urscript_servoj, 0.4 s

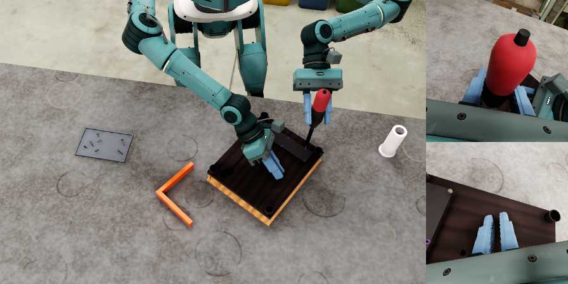R joints 97 4 -118 62 -86 24 -11, 652 86 830, 52 51 -69, 85 -37 37, 11. L joints 87 48 -78 112 -142 68 64, 597 173 978, 86 -9 -50, -10 -100 0, 34. Torso joints 265. Base. Camera 1181 -144 1830, -54 6 -84, 10 100 0
servoj([1.6931, 0.0766, -2.0526, 1.0908, -1.4962, 0.4208, -0.1839]) # right
rq_move(230) # right
servoj([1.5142, 0.8429, -1.3662, 1.9621, -2.4704, 1.1824, 1.1251]) # left
rq_move(176) # left
set_torso([0.265])
set_base([0.000, 0.000, 0.0000])

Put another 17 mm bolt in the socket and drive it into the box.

servoj([1.6774, 0.0672, -2.0553, 1.0734, -1.4932, 0.4234, -0.1948]) # right
rq_move(229) # right
servoj([1.5053, 0.8415, -1.3685, 1.9532, -2.4769, 1.1722, 1.1243]) # left
rq_move(232) # left
set_base([0.000, 0.000, -0.0001])
